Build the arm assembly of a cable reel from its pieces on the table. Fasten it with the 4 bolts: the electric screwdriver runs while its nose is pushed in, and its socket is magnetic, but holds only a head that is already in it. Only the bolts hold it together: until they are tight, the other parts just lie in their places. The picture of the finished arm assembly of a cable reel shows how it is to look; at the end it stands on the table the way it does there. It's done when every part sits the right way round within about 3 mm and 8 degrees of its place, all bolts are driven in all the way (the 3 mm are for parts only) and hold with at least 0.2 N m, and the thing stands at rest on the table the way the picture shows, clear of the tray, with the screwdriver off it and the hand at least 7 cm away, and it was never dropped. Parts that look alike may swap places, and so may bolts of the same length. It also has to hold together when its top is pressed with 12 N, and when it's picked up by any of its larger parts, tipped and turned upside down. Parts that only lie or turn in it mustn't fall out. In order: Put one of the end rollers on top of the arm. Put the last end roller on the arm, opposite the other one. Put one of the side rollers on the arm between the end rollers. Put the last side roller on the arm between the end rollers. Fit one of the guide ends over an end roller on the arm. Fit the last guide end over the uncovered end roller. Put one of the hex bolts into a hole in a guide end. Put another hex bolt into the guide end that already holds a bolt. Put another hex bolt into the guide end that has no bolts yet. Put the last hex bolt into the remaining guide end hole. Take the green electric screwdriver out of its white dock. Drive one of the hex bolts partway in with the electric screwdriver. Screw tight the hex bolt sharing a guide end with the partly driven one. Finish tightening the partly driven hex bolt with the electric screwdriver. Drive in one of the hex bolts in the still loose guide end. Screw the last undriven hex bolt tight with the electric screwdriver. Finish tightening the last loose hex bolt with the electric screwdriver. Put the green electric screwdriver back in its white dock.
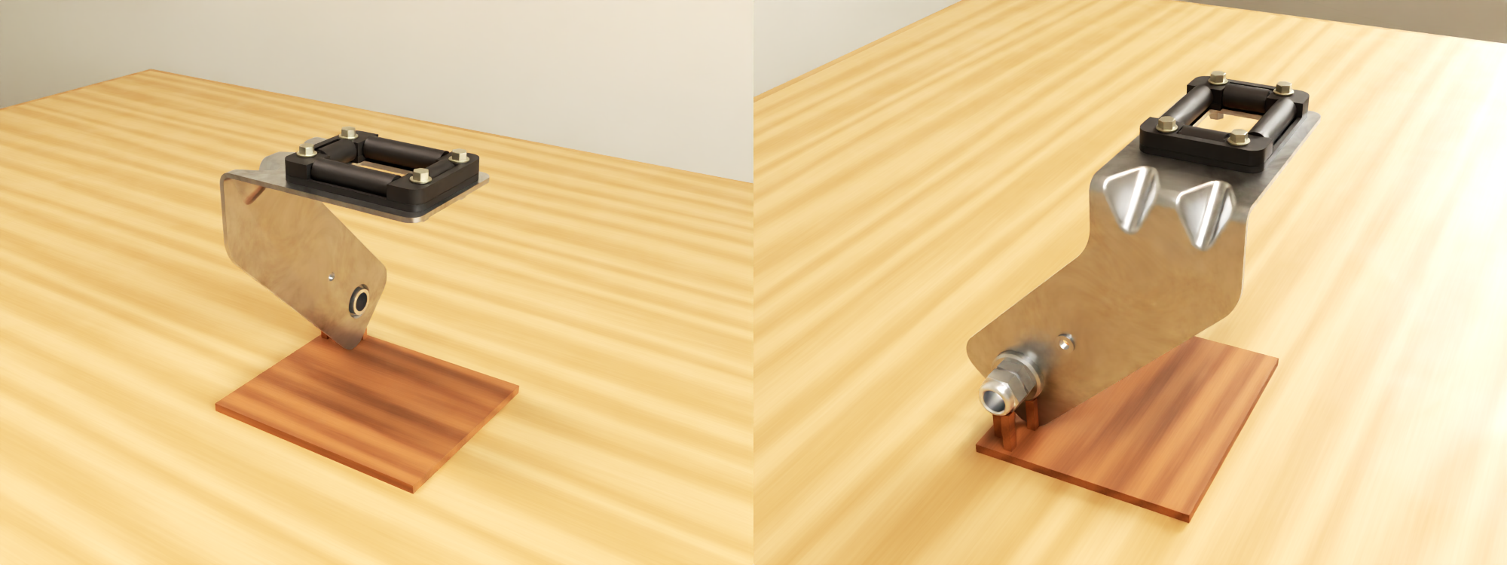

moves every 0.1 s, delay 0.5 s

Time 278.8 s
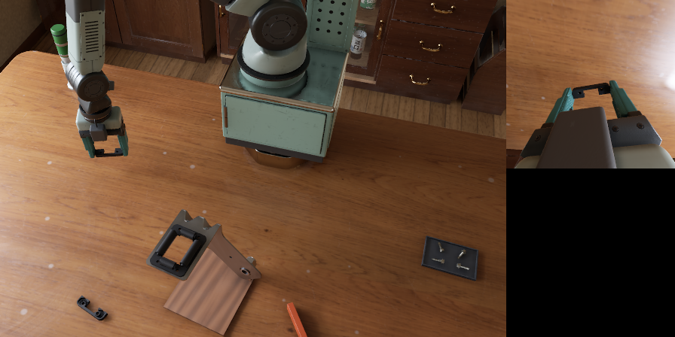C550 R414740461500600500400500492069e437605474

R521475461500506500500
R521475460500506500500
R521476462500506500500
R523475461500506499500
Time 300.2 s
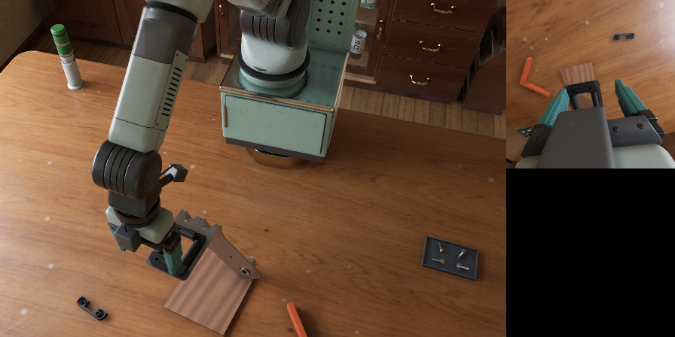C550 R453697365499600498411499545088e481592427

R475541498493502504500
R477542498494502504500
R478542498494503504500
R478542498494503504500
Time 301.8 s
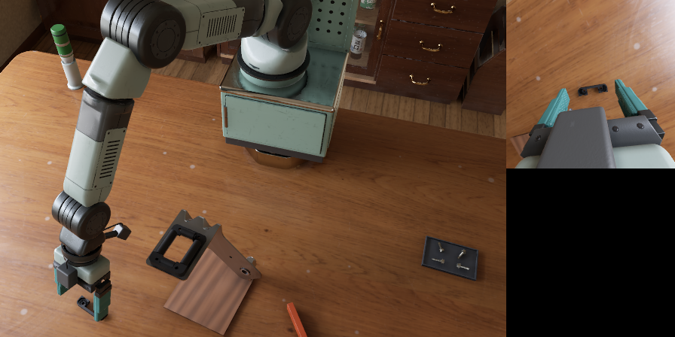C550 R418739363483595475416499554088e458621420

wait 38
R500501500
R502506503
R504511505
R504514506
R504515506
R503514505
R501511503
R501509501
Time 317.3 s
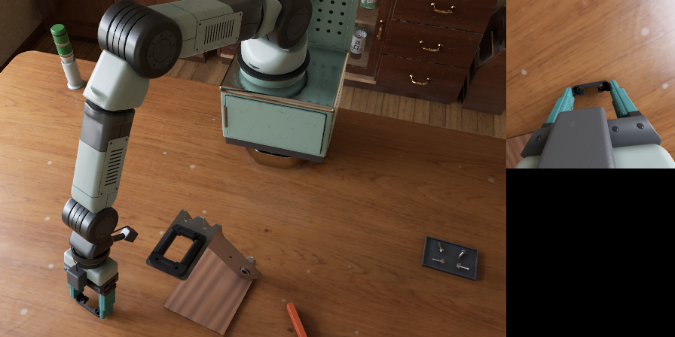C550 R420747368486596477415500553069e456624420

R495499530523487493500
R495499530524487494500
R494499531524488495500
R494499530524488496500
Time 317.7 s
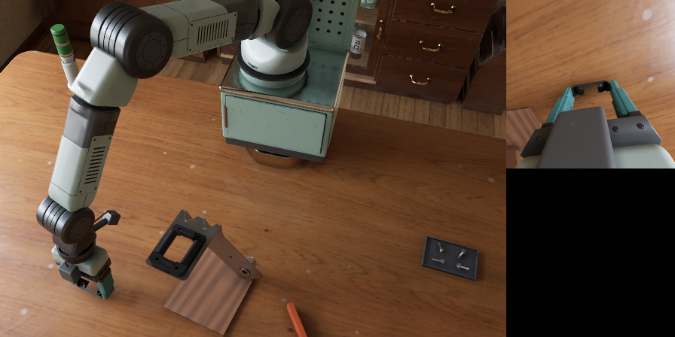C550 R419747378500600500408500539069e453627422

R493499531525487497500
R493498530525487498500
R493497529524487499500
R492497527524487501500
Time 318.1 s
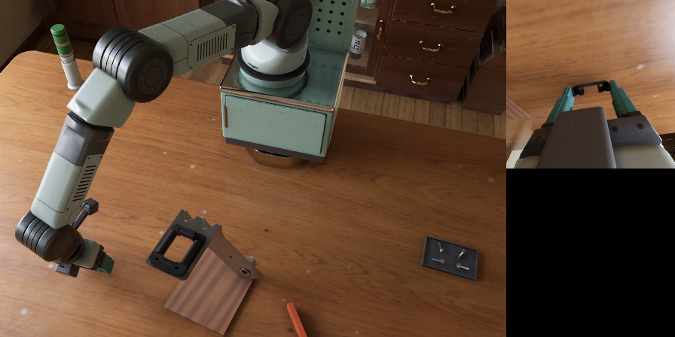C550 R416746391507594534402500521069e452637419

R492498523523487502500
R493500518520489502500
R494502514516491502500
R496504508511494502500
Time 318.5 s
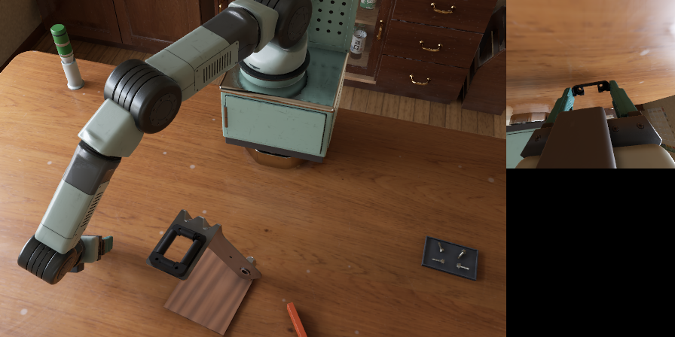C550 R413745405500572569400500499069e456653413

R498504504508496502500
R500503502
hold
R500500500
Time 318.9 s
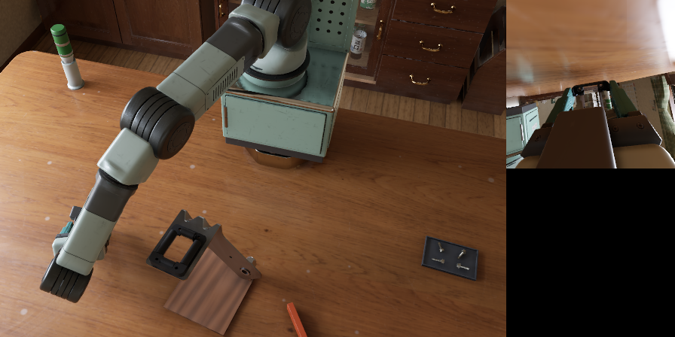C550 R410745414485549586401500483069e460664410

hold
hold
hold
R500501500
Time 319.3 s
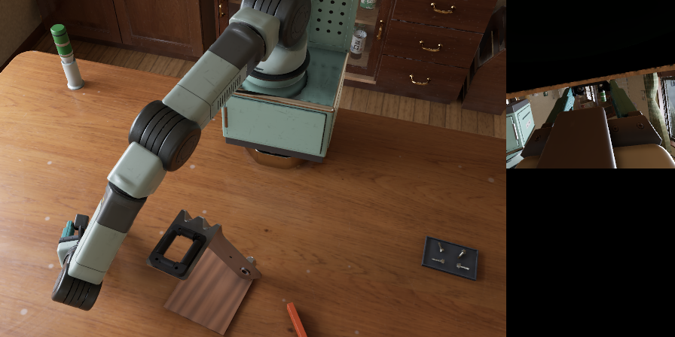C550 R409746415481542589402500480069e462669410

R500502500
R500503500
hold
R500502500
R500502500500499500500
hold
R500501499
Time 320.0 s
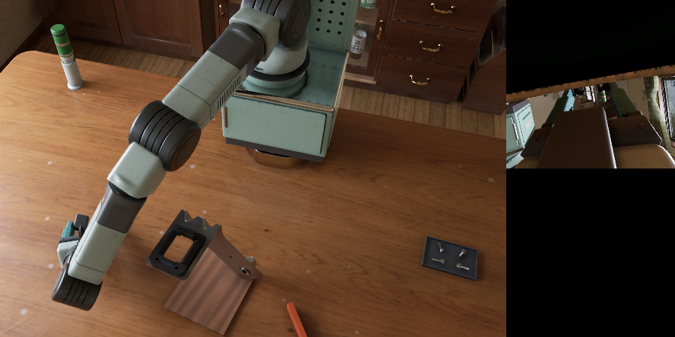C550 R409747415482542589402500480069e462670410

hold
R501502500
R500500500
hold
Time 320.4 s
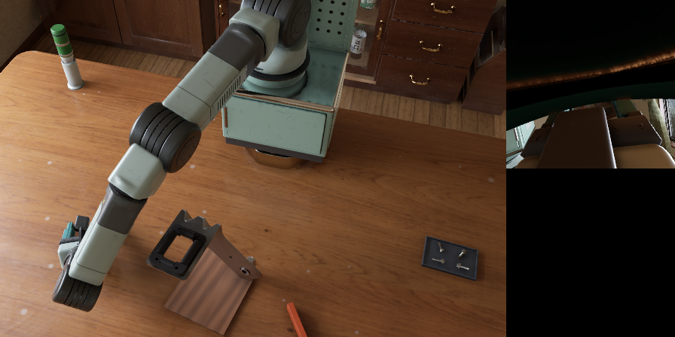C550 R409748415481542589402500479069e462671410

hold
hold
hold
hold
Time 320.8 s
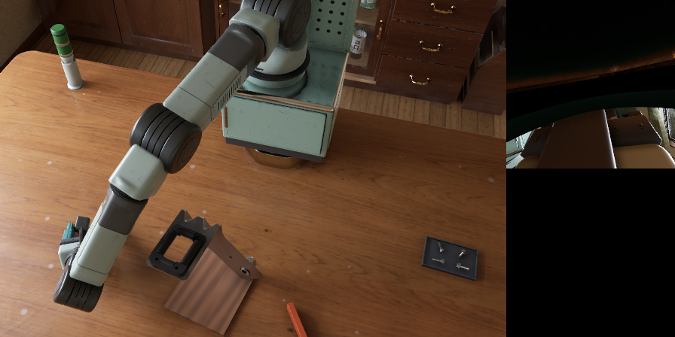C550 R409748415481542589402500479069e462671410

hold
R501500500500500500514
hold
R500500500
hold
R500500500498500500500
R500500500494500499500
R499500500488500497500
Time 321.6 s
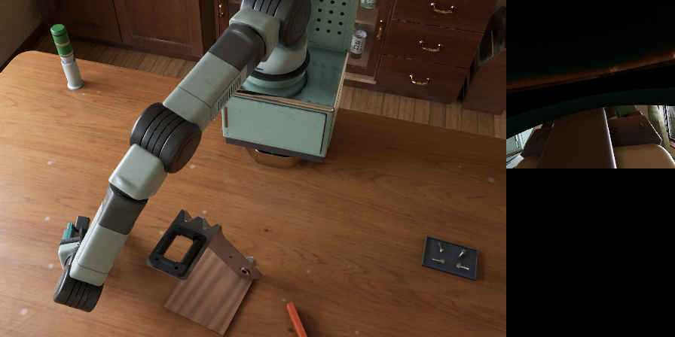C550 R410748415481542589402500479070e462671410

R499500501482500496500
R500500501476500495500
R501501500474500494500
R500501500473500494500
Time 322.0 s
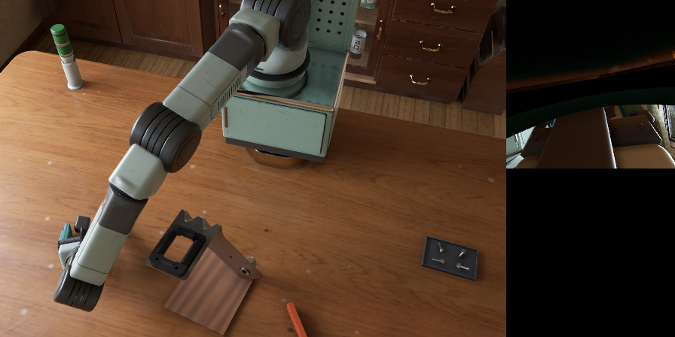C550 R410748415481545587402499479083e462667410

R500502501473500494500
R500502500473501494500
R499503500473500494500
R499502500473500494500
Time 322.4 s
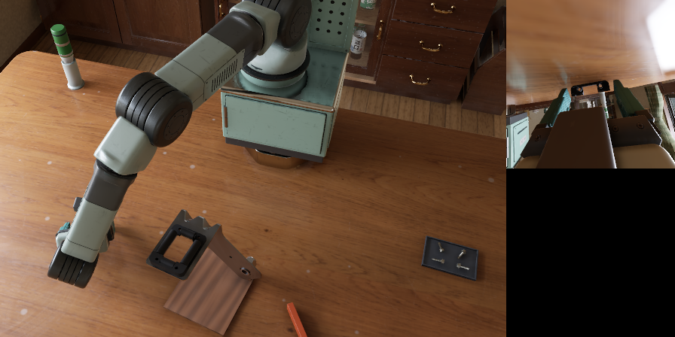C550 R409748415484569571402499479083e457645413

R500502500473500494500
R500502501473500494500
R500501501473500494500
R500500501473500494500
